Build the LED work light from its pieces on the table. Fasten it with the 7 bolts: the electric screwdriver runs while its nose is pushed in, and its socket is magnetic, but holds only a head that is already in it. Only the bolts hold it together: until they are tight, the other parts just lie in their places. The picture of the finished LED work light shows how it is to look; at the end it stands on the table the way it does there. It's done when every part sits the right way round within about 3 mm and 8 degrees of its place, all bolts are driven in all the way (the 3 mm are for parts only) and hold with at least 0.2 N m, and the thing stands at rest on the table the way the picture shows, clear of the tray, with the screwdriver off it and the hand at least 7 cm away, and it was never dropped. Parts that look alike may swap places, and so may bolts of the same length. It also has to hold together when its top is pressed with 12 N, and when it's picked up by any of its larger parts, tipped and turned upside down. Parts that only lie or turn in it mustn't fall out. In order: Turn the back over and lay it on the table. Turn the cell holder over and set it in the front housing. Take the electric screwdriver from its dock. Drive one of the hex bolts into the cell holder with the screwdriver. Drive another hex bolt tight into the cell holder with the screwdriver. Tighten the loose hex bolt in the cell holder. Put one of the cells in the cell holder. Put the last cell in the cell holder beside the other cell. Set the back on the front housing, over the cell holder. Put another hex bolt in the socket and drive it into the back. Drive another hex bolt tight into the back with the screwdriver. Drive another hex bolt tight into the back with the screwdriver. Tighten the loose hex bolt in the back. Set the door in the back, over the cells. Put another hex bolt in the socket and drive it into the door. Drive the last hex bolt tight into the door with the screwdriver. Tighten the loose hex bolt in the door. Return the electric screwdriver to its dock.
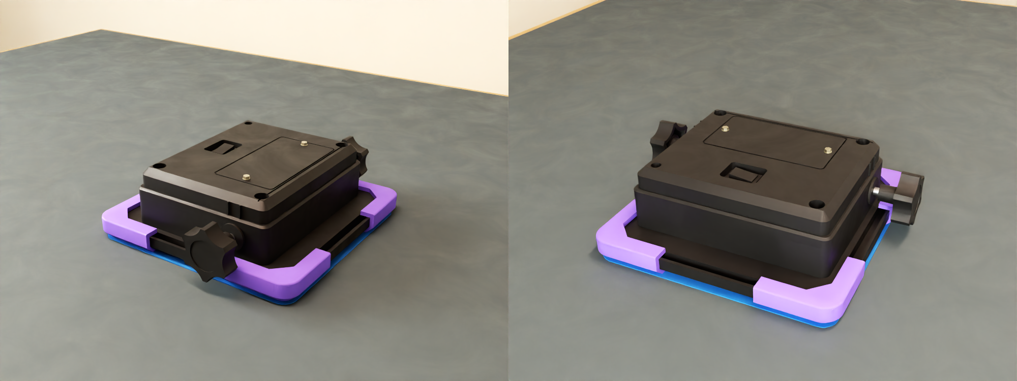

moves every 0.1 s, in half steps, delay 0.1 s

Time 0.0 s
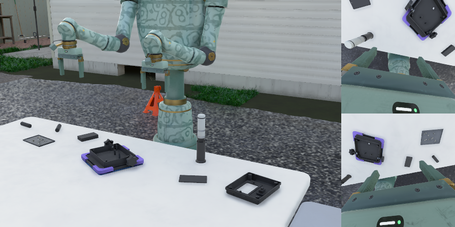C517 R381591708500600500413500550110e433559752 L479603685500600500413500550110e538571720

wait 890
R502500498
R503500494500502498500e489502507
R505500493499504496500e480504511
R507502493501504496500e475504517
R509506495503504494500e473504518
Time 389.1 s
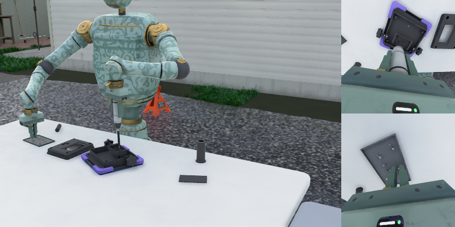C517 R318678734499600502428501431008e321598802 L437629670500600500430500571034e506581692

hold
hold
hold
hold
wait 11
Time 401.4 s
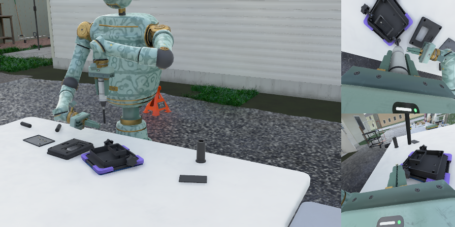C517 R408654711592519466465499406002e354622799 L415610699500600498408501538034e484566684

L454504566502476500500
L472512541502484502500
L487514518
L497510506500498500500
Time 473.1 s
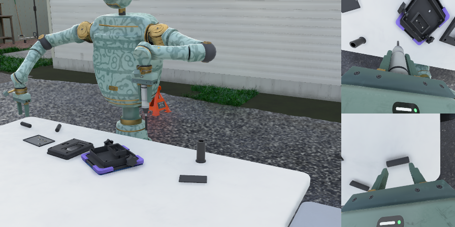C517 R284667798499600499421500561062e309569851 L467615682500600501414500551034e536563704

R505538505480500515500
R507542505477500517504
R506536503482500512500
R506528501491500507500
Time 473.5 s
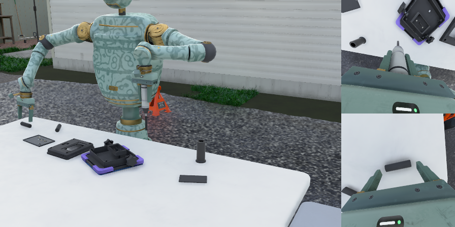C517 R285676799489598485420500561095e310569854 L467615683500600501414500551034e536564704

R504522501
R502518502
R502510502
hold
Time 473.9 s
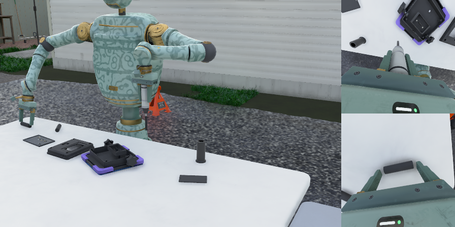C517 R286679799487598484421499561095e311572853 L467615682500600501414500551034e536563704

hold
hold
R500500500498500500470
hold
R500498502500500500500
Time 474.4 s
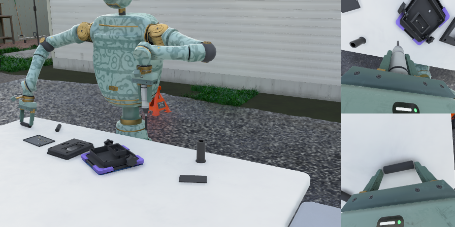C517 R286679799487598483420500561079e311572853 L467615682500600501414500551034e536563704

hold
hold
R500500500
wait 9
R500498500
R500486500
R498472500505500497500
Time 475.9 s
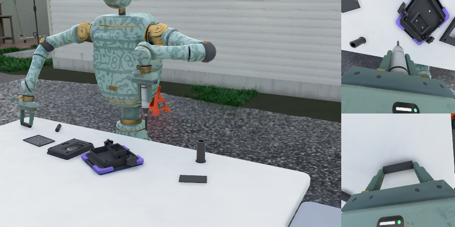C517 R286679799487598484421500561079e311571853 L467615682500600501414500551034e536564704

R498450500516500488500
R498434500527500480500
R498436498523498481500
R500452498514498488500
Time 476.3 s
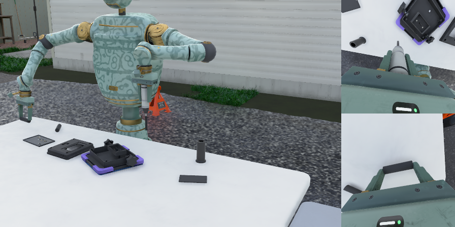C517 R285668799496600496420500561079e309567852 L467615682500600501414500551034e536563704

R500474500507500495500
hold
hold
hold
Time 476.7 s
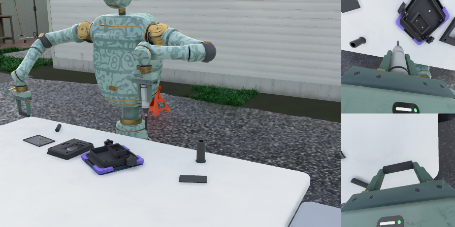C517 R285664799500600500420500560079e309566852 L467615682500600501414500551034e536564704

hold
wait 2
B500501500
B500505500
B500513500
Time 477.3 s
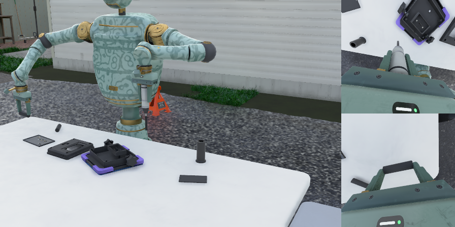C517 R286664798500600500420500560079e310566852 L468615682500600501414500551034e537563703

B500522501
B500529501
L504498499 B500536501
B500543501
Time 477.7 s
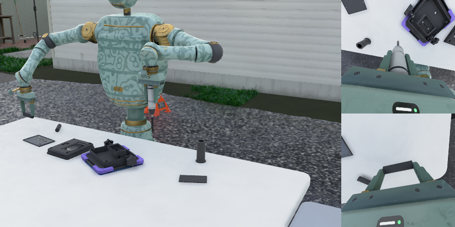C517 R296664792500600500420500560079e320566846 L478615676500600501414500550034e547563697

B501548501
B501553502
R502498500 B500556502
B500557501
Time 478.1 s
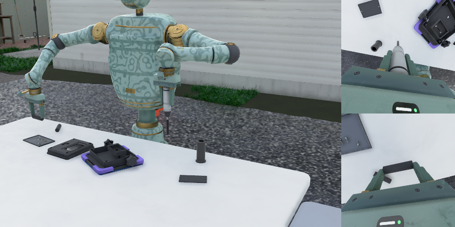C517 R315664780500600500420500560079e338566834 L497615665500600501413500550034e566563687

B500558501
B500557502
B501556502
B501552502
